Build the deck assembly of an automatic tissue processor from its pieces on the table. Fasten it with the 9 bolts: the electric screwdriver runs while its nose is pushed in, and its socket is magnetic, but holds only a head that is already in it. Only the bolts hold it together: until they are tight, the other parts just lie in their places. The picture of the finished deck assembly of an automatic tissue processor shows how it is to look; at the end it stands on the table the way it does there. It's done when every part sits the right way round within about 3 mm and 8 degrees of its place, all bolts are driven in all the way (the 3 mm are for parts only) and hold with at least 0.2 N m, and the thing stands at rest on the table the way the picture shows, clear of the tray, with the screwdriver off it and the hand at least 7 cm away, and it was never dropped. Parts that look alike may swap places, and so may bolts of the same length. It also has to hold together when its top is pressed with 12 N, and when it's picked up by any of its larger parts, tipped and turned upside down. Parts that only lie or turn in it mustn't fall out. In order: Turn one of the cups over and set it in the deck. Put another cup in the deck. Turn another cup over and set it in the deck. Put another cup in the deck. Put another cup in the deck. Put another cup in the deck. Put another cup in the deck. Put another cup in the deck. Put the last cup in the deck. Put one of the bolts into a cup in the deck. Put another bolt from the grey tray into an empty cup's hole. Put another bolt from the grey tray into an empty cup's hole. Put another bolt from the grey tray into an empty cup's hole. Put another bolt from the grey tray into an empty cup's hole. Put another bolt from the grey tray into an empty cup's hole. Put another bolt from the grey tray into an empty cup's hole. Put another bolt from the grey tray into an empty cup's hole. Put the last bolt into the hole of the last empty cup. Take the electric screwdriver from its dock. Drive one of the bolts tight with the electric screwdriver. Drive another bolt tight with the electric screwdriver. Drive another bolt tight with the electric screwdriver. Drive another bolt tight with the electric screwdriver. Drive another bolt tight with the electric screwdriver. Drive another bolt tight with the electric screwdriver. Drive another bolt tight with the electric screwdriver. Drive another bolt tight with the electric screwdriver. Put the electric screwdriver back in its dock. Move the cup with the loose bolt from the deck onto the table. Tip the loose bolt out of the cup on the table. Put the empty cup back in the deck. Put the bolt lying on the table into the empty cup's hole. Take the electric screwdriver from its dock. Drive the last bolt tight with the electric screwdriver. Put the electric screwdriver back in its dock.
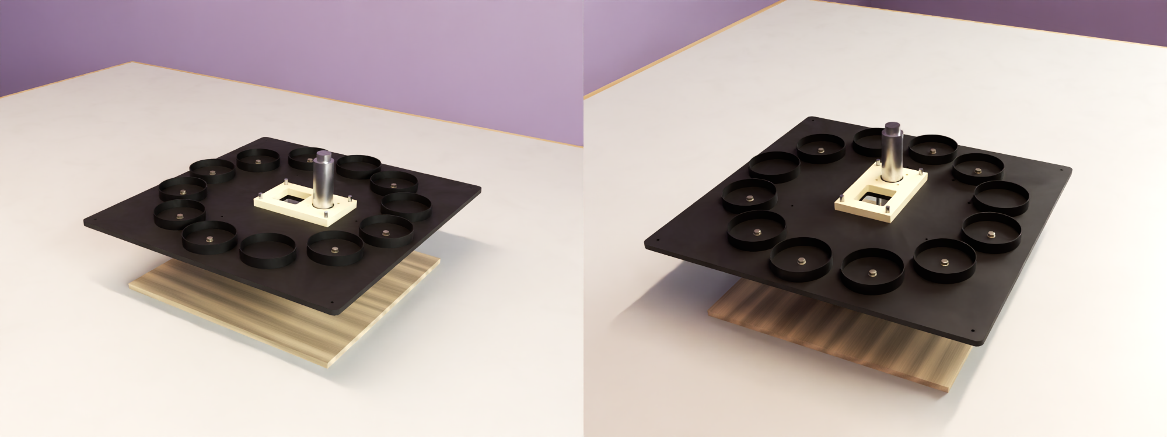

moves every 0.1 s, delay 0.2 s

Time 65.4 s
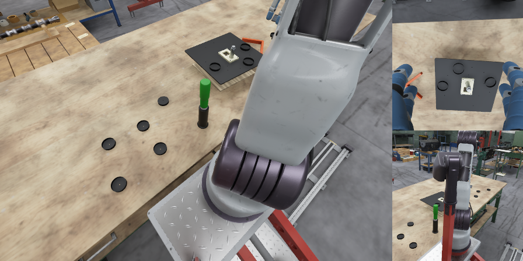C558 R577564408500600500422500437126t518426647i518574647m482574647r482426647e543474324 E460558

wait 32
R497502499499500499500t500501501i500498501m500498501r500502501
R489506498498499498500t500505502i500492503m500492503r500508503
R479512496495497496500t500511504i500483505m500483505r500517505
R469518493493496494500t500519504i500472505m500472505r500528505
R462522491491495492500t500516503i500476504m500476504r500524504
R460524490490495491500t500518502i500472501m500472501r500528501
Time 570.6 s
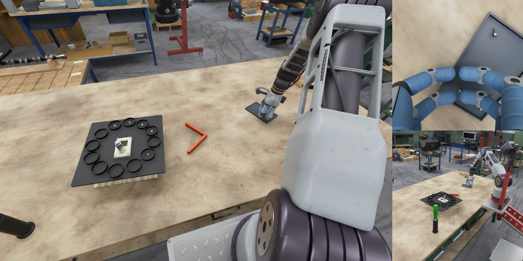C548 R589649409485599499533506594004t519490630i518510630m482510630r482490630e573522346 E484548

hold
hold
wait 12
R498501501500502500500
R495503503500504500500
R493504503500505500500
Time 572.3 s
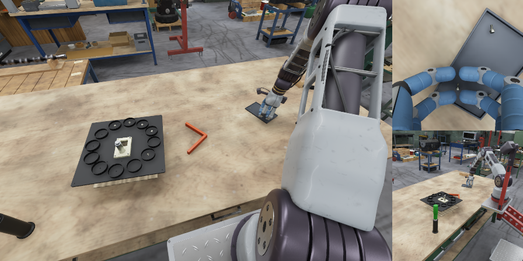C548 R589650409485599501534505594004t519490630i518510630m482510630r482490630e574522346 E484548

R495505502
R498505501500502500500
R499505500
hold
R500501500
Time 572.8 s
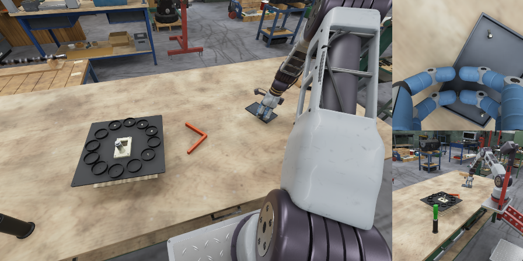C548 R587652410485599501540505592004t519490630i518510630m482510630r482490630e573523347 E484548

Rt500503500i500497500m500496500r500503500
Rt500505500i500495500m500495500r500505500
Rm500495500
Rt499500500i500499500m500499500r500501500
Rt500501499i500497498m500497498r500503498
hold
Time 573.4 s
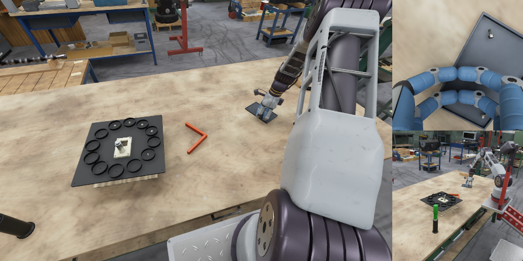C548 R587652410485599501540505592000t519494631i518507631m482507631r482493631e573524347 E484548

Rt500502499i500496498m500496498r500504498
Rt500502499
hold
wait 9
R499498499500499500500
R498493499500496500500
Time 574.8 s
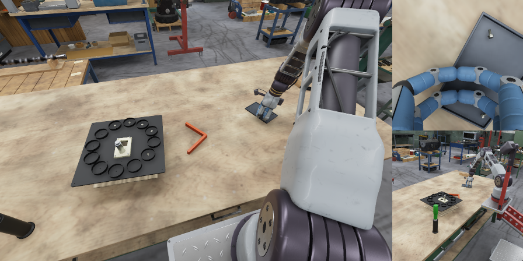C548 R587652410485599502540505592000t519493631i518506630m482507631r482493631e573524347 E484548

R494491496501490499500
R490492491502483499500
R487493488502479499500
R487494487502477499500
R487496487502476499500
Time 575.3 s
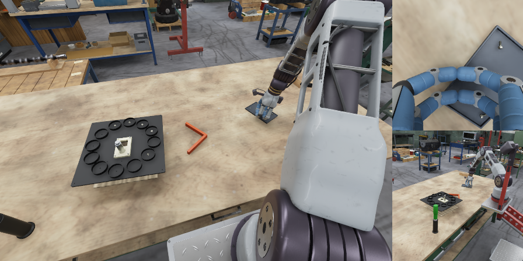C548 R584649408486599501523502597000t519493631i518506630m482507631r482493631e571520345 E484548

R489496487503476500500
R489497487503476500500
R489497487503476500500
R489499487502476500500
R490498487502476501500
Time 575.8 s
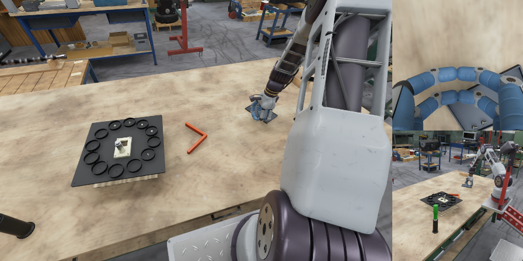C548 R577647401487599500479497598000t519493631i518506630m482507631r482493631e567513343 E484548

R490498488502476501500
R491498488502476501500
R491499489502476502500
R491499489502476502500
R491500489502476502500
